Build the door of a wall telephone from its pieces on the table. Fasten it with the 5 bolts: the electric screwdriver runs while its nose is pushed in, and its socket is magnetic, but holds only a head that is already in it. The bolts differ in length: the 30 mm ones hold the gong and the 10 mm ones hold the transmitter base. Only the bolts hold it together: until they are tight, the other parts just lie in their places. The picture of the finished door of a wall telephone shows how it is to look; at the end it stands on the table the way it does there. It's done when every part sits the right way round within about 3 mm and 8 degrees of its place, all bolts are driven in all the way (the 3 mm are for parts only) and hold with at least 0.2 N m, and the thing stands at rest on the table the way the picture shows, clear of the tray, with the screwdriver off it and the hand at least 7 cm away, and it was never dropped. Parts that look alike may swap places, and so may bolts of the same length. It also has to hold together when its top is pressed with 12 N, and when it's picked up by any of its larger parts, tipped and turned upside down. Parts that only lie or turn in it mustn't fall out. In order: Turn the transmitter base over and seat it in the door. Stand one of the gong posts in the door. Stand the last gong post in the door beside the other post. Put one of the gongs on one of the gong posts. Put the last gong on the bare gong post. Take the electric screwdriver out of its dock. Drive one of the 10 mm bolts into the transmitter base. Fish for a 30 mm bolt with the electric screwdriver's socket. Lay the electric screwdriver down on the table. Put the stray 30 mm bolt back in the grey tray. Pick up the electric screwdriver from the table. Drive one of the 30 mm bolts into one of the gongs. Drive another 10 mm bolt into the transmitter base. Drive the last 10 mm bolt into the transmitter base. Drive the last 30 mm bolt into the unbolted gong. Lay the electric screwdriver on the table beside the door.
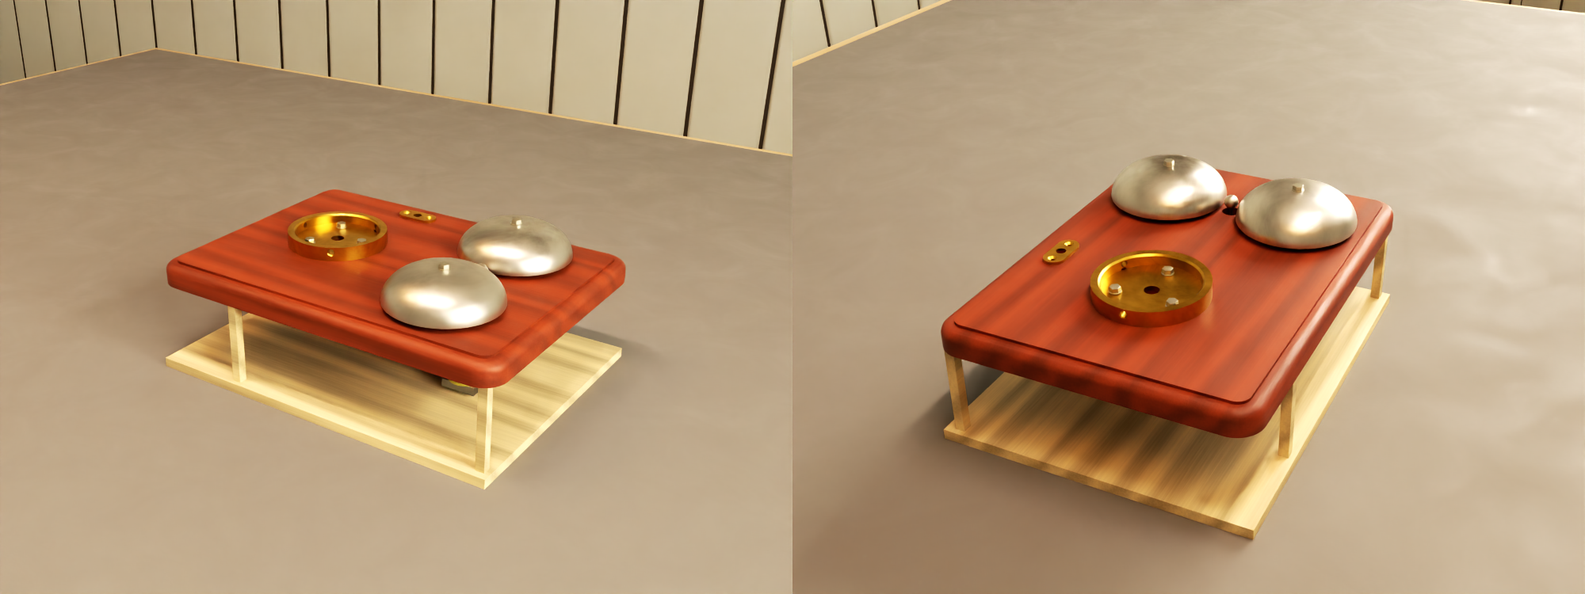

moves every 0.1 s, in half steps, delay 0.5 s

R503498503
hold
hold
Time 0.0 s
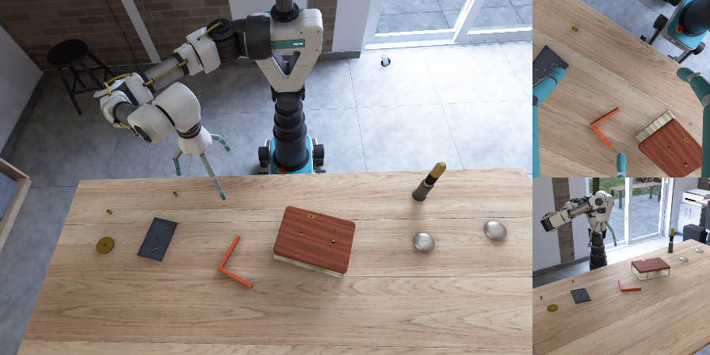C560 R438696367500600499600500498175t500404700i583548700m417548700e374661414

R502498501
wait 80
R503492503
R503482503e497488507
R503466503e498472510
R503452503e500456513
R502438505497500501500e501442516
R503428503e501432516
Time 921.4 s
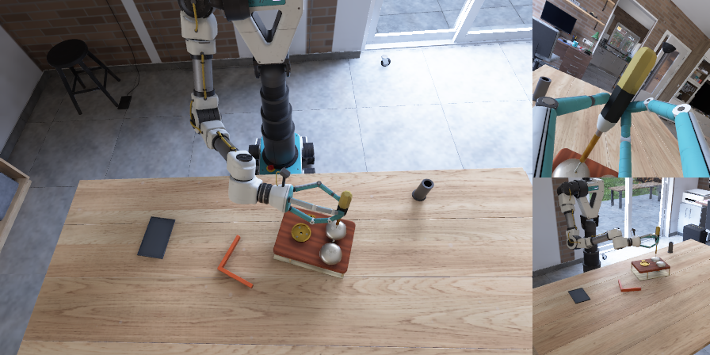C560 R533701335596503472472500404018t500476698i504510695m496510695e425715437

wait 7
R501496503
hold
R502494501
hold
R503494499
R502494501
hold
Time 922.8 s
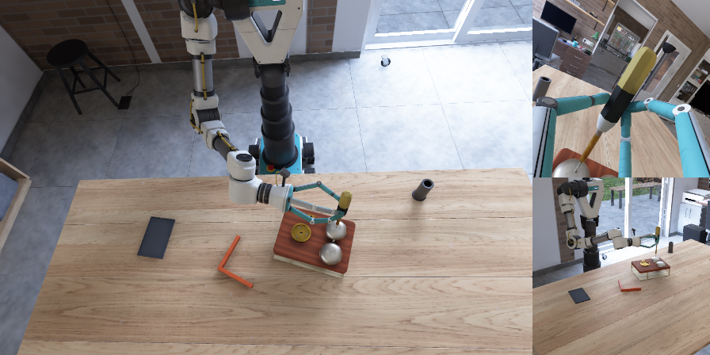C560 R533701335596503472472500404018t500476698i504510695m496510695e425715437

hold
hold
hold
hold
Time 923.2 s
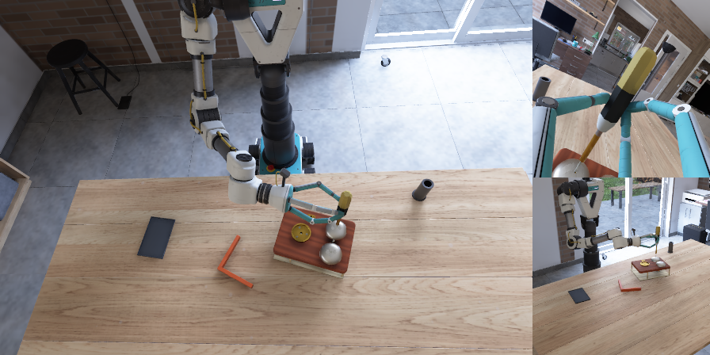C560 R533701335596503472472500404018t500476698i504510695m496510695e425715437

hold
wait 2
R502498501
hold
R502500501
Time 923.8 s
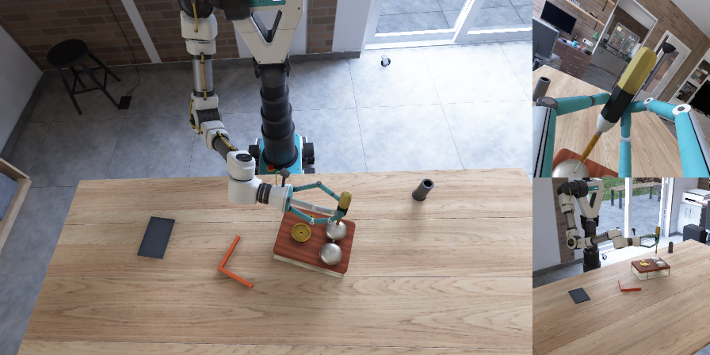C560 R533700335596503472472500404018t500476698i504510695m496510695e425715437

R501500503
R501502503
R501502503
R501502503
R503502503
R503502503
hold
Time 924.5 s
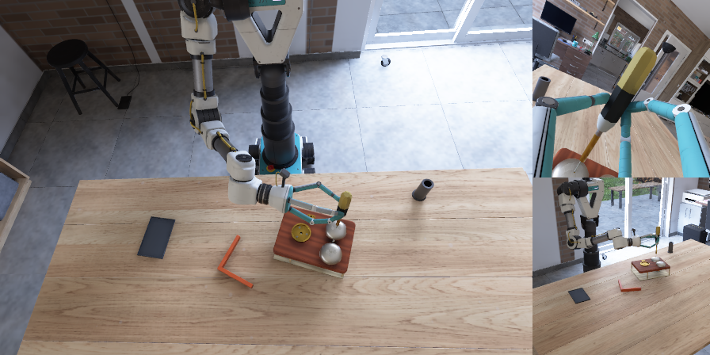C560 R533701334596503472472500404018t500476698i504510695m496510695e425715437

R502496501
R502496501
hold
hold
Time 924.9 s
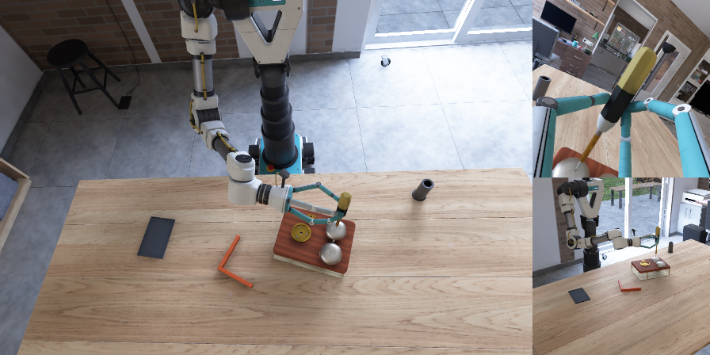C560 R533701334596503472472500404018t500476698i504510695m496510695e425715437

hold
hold
hold
hold
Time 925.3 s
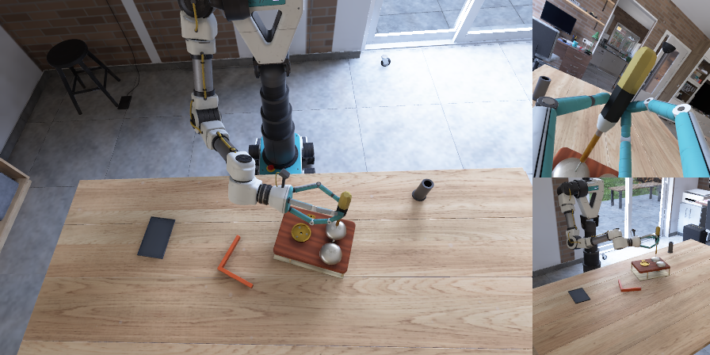C560 R533701334596503472472500404018t500476698i504510695m496510695e425715437

hold
hold
hold
hold
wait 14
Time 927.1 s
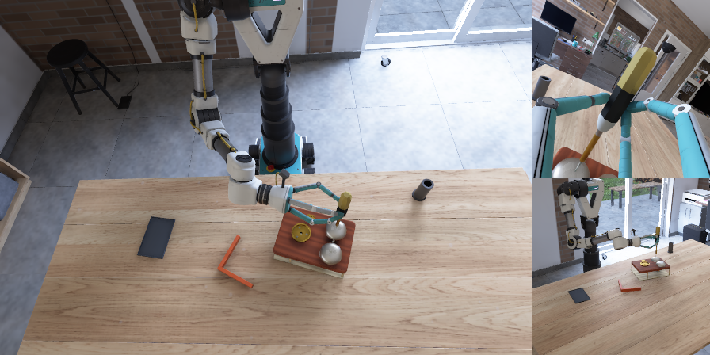C560 R533701334596503472472500404018t500476698i504510695m496510695e425715437

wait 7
R503498503
hold
hold
R503498503
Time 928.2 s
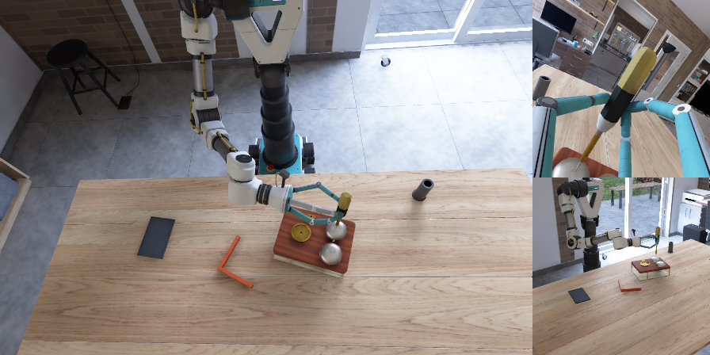C560 R533701334596503472472500404018t500476698i504510695m496510695e425715437

hold
R503498503
R505498504
hold
R503496503
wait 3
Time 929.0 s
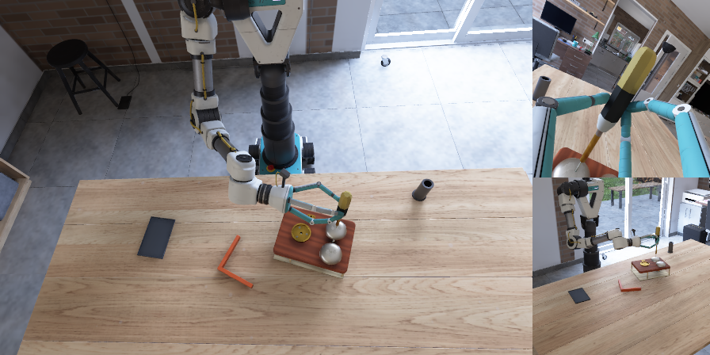C560 R533701335596503472472500404018t500476698i504510695m496510695e425715437

hold
hold
hold
hold
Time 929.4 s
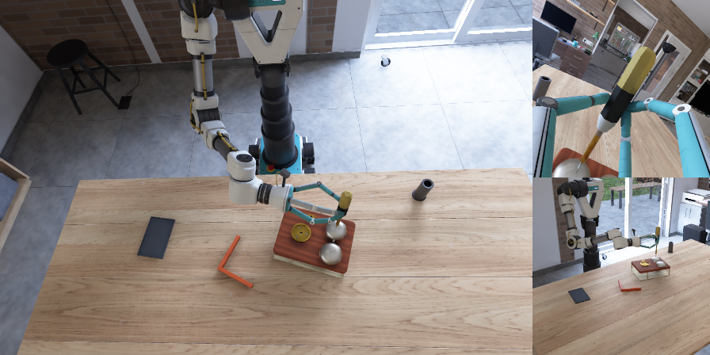C560 R533701335596503472472500404018t500476698i504510695m496510695e425715437

hold
hold
hold
hold
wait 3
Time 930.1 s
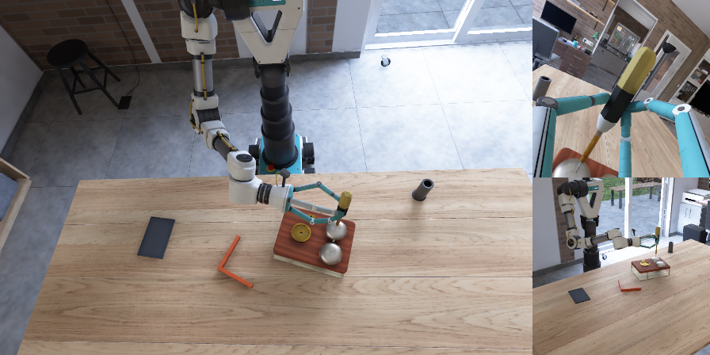C560 R533701335596503472472500404018t500476698i504510695m496510695e425715437

hold
hold
hold
hold
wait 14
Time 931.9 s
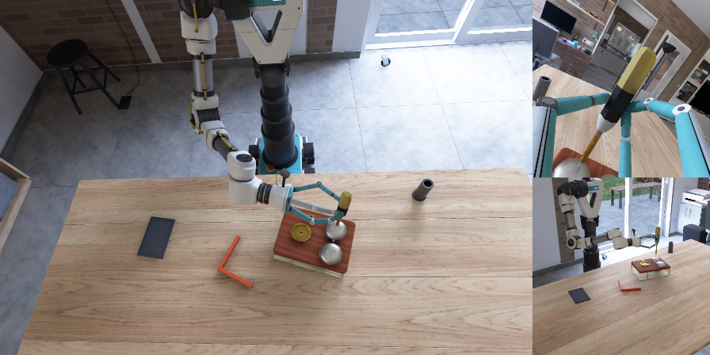C560 R533701335596503472472500404018t500476698i504510695m496510695e425715437

hold
hold
hold
R503498503
hold
hold
R505498504
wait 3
R503498503
hold
hold
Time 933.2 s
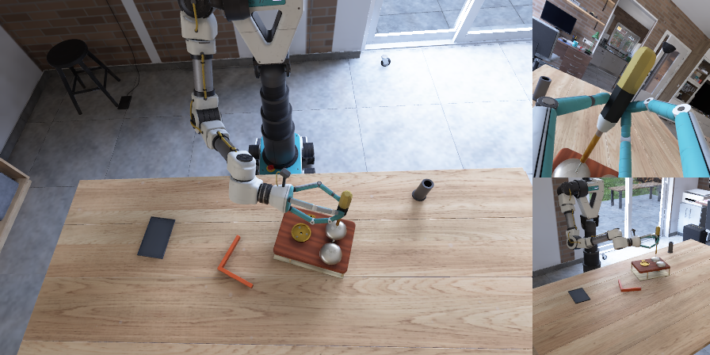C560 R534701335596503472472500404018t500476698i504510695m496510695e425715437

hold
hold
hold
hold
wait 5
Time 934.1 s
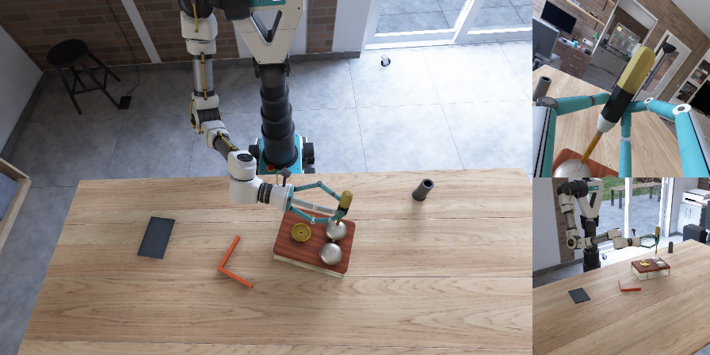C560 R534701335596503472472500404018t500476698i504510695m497510695e425715437

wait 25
R503496503
hold
hold
hold
hold
hold
hold
hold
hold
hold
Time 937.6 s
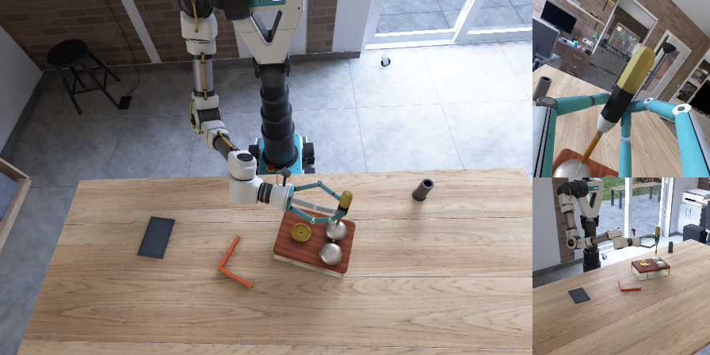C560 R534701335596503472472500404018t500476698i504510695m496510695e425715437

hold
hold
hold
hold
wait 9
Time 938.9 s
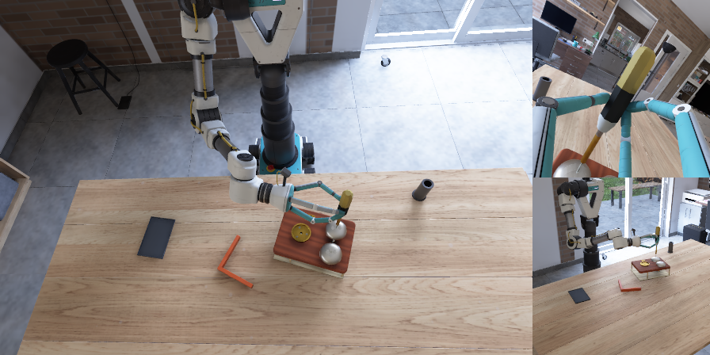C560 R534701335596503472472500404018t500476698i504510695m496510695e425715437

hold
hold
hold
hold
hold
hold
Rm520479488
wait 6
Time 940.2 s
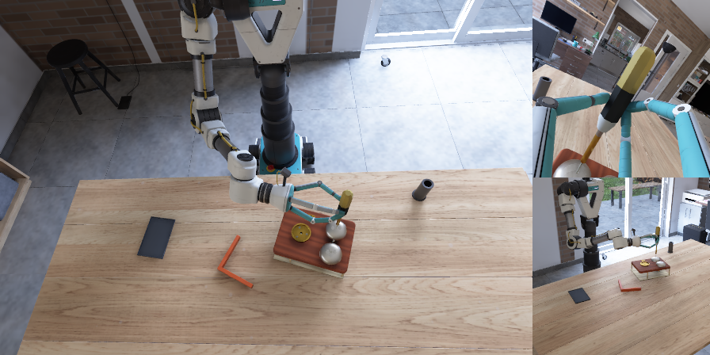C560 R534701335596503472472500404018t500476698i504510695m496510695e425715437

hold
hold
R503496503
hold
R504496506
hold
R503498503
Rm521480487
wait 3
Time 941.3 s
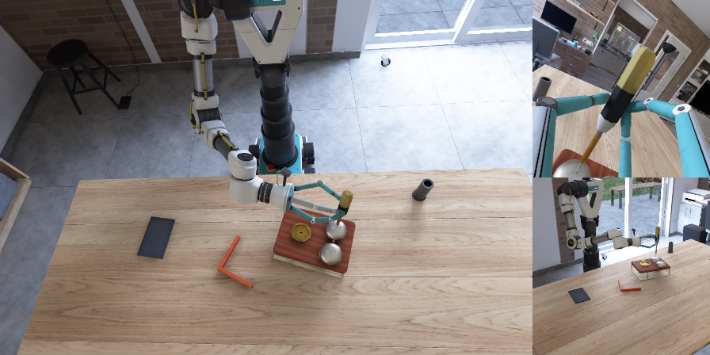C560 R534701336596503472472500404018t500476698i504510695m496510695e425715437

hold
hold
hold
hold
hold
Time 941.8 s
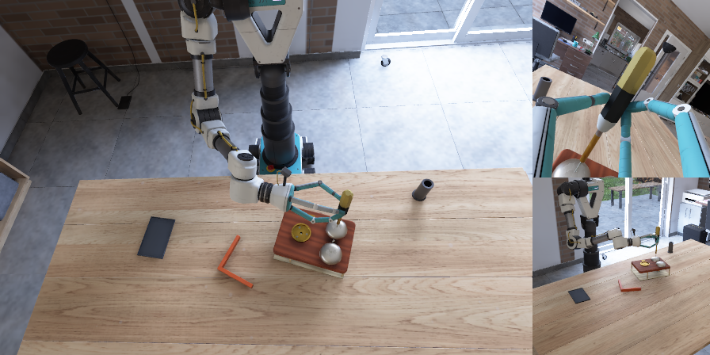C560 R534701336596503472472500404018t500476698i504510695m496510695e425715438

hold
hold
hold
hold
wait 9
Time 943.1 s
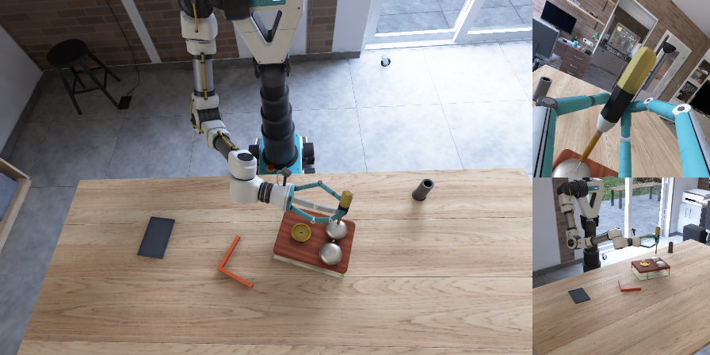C560 R534701336596503472472500404018t500476698i504510695m496510695e425715438

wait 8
R503496503
hold
R501496503
hold
R500496500
hold
R500496500
hold
R500496500
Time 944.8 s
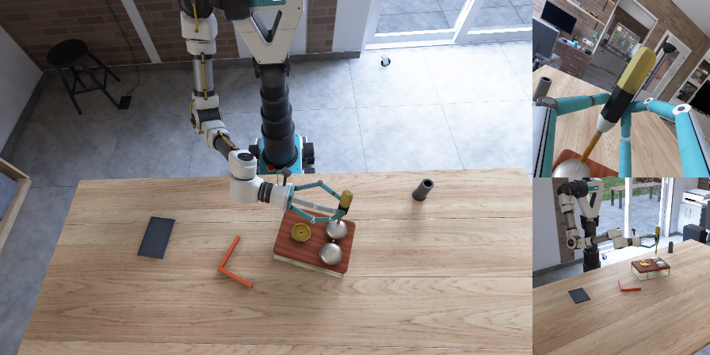C560 R534701336596503472472500404018t500476698i504510695m496510695e425715438

hold
hold
R500496500
hold
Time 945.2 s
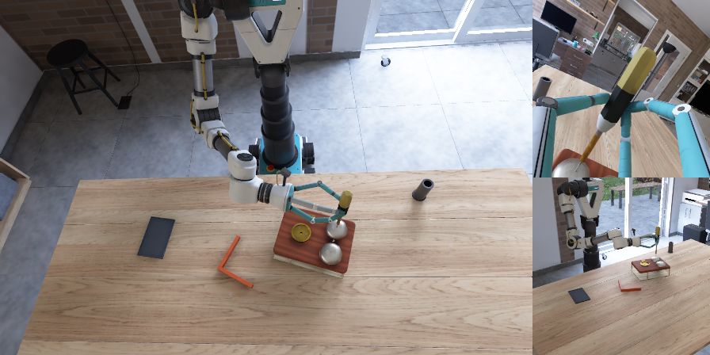C560 R534701335596503472472500404018t500476698i504510695m496510695e425715437

R502496501
hold
Ri480480488
hold
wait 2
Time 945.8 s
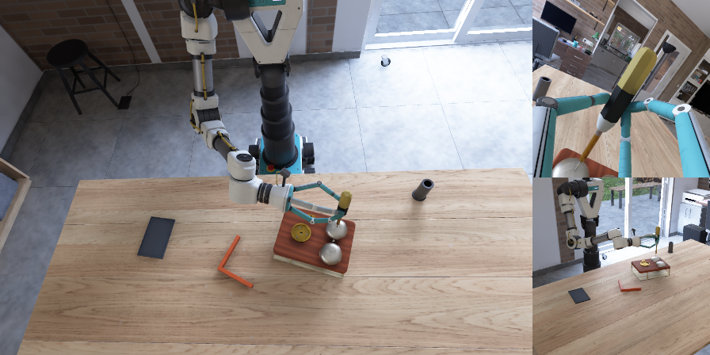C560 R533701335596503472472500404018t500476698i503510695m496510695e425715437

hold
hold
hold
hold
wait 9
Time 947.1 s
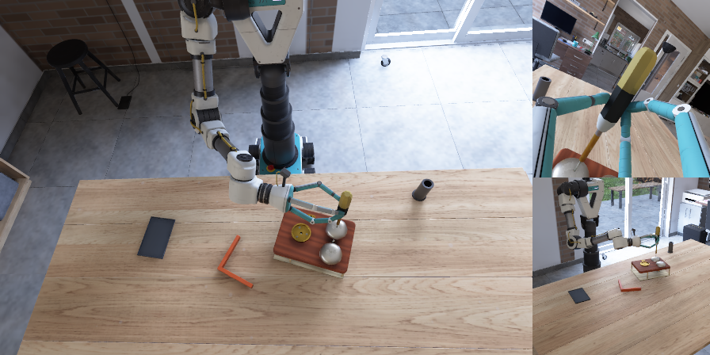C560 R534701335596503472472500404018t500476698i503510695m496510695e425715437

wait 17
R500498500
hold
hold
hold
R501496503
hold
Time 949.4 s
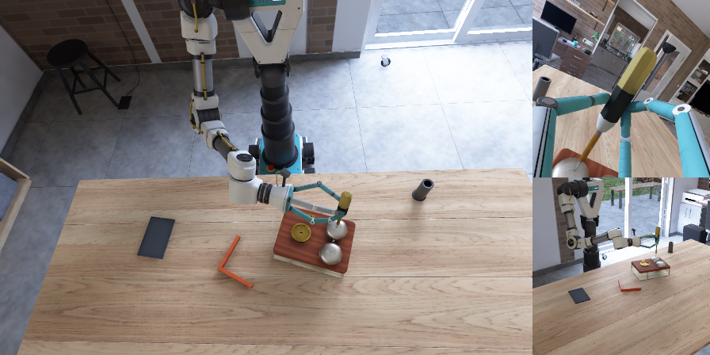C560 R534701335596503472472500404018t500476698i503510695m496510695e425715437

hold
hold
hold
hold
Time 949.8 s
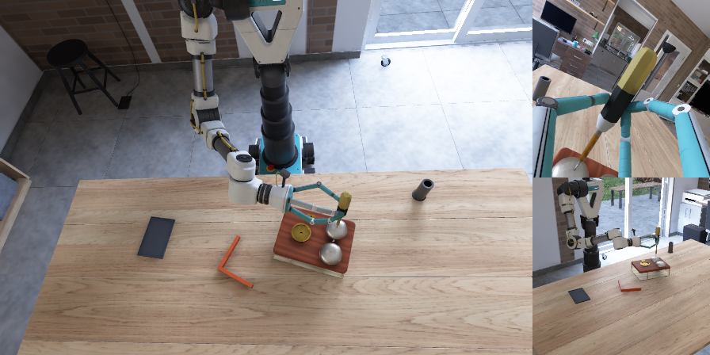C560 R533701335596503472472500404018t500476698i503510695m496510695e425715437

hold
hold
hold
hold
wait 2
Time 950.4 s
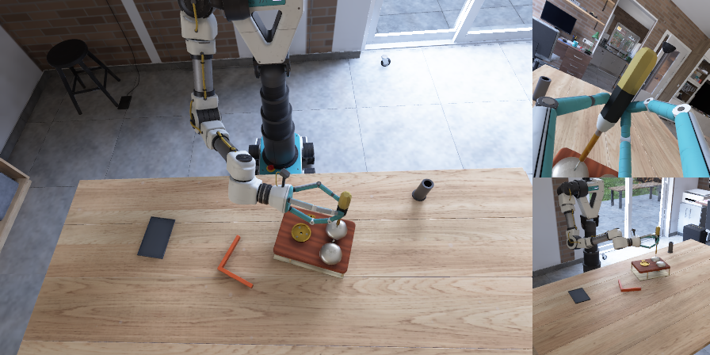C560 R533701335596503472472500404018t500476698i503510695m496510695e425715437

R502498501
hold
R503496499
hold
R504496502
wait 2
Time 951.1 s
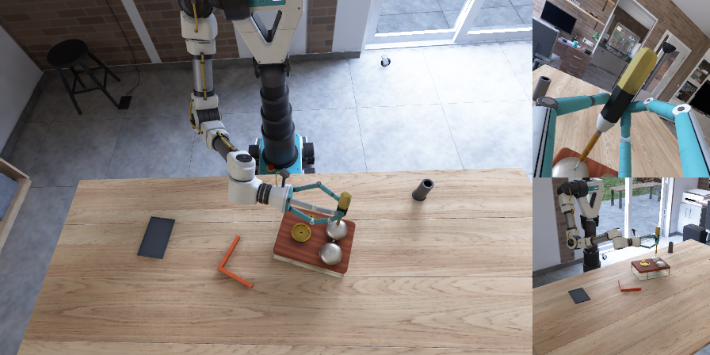C560 R533701335596503472472500404018t500476698i503510695m496510695e425715437

hold
hold
hold
hold
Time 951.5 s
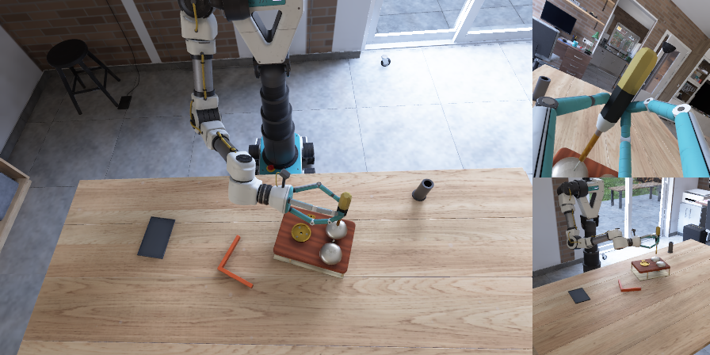C560 R533701334596503472472500404018t500476698i503510695m496510695e425715437

hold
hold
hold
hold
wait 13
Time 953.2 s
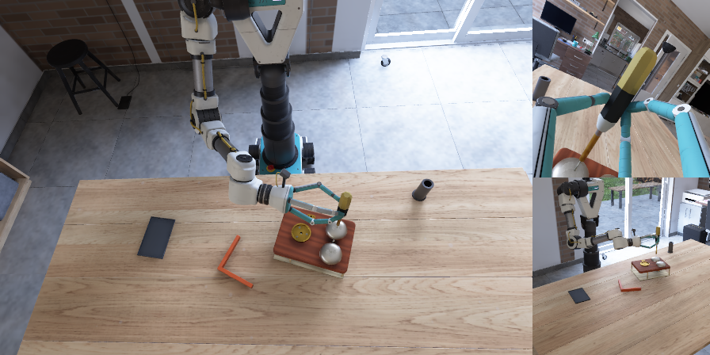C560 R533701334596503472472500404018t500476698i503510695m496510695e425715437

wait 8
R503498503
R503500503
R503502503
R503502503
R501502503
R502502501
R502502501
hold
R503498503
hold
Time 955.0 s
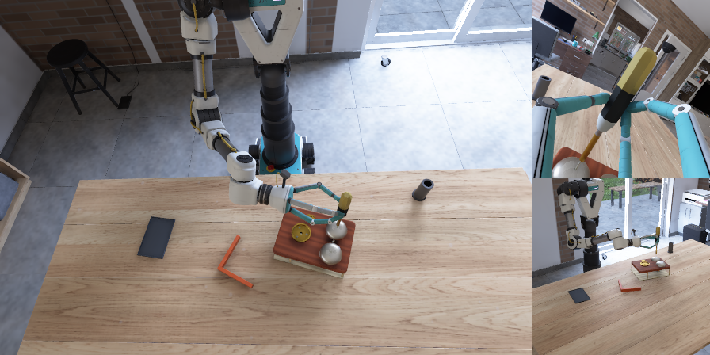C560 R534702335596503472472500404018t500476698i503510695m496510695e425715437

hold
hold
hold
hold
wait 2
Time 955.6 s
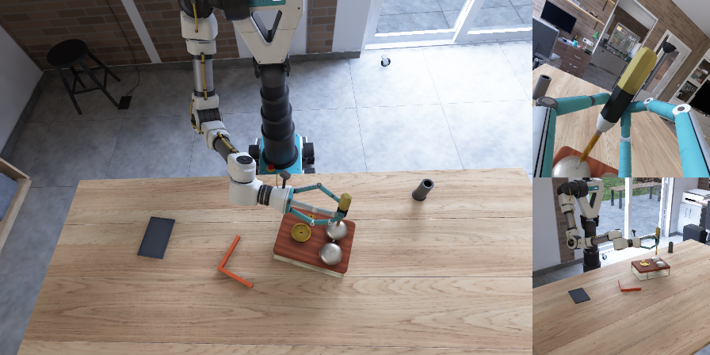C560 R534703335596503472472500404018t500476698i503510695m496510695e425715437

Ri480479488
hold
hold
hold
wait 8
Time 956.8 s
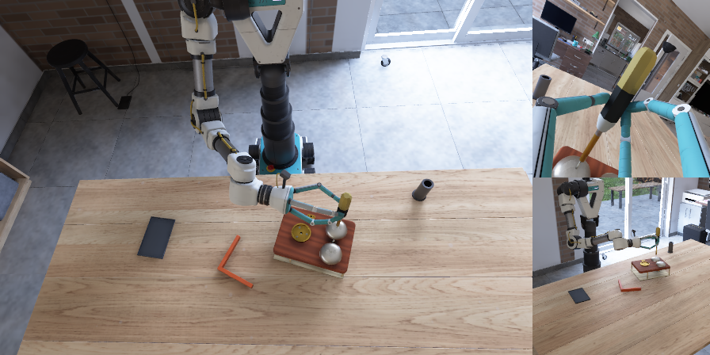C560 R534703335596503472472500404018t500476698i503510695m496510695e425715437

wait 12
R504498502499500502500
R506498501500500504500
R509498500
R509498500502500505500
R506502501
R505504502
R504506502
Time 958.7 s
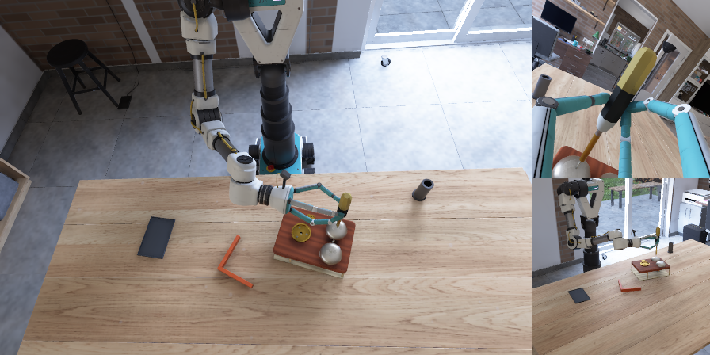C560 R534703335596503472472500404018t500476698i503510695m496510695e425715437

R504508502
R501508503
R501508503
R501506503
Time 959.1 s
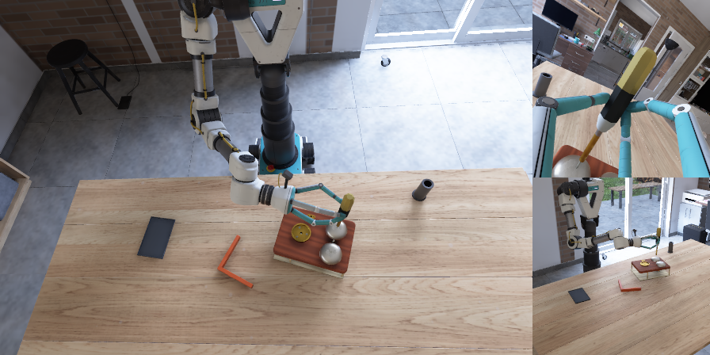C560 R535703334596505472472500404018t500476698i503510695m496510695e425714436

hold
R503502503
hold
R501500503
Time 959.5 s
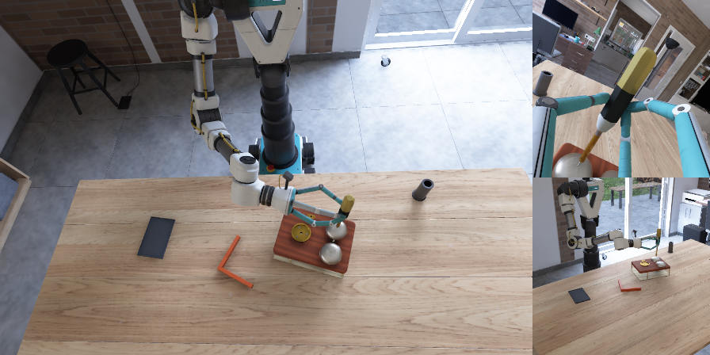C560 R535705334596506472472500404018t500476698i503510695m496510695e426714436

R502500501
R502502501i480480488
hold
hold
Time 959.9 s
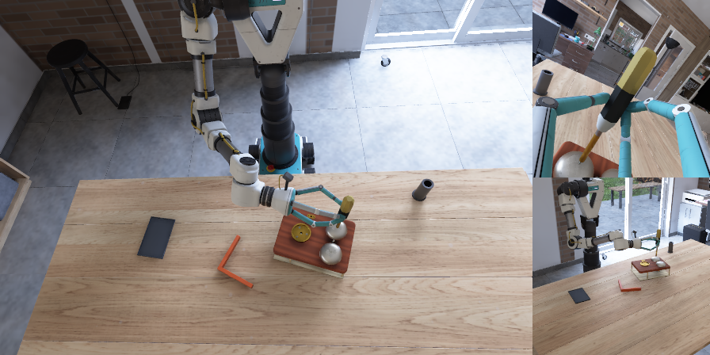C560 R535706334596506472472500404018t500476698i503510695m496510695e426715437

R501496503
hold
hold
hold
hold
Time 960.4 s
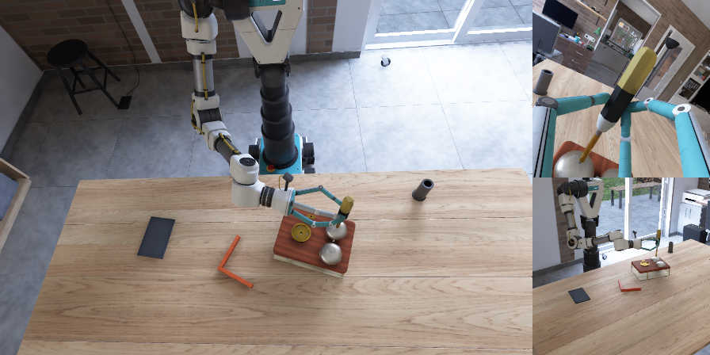C560 R535707334596506472472500404018t500476698i504510695m496510695e426715437

hold
hold
hold
hold
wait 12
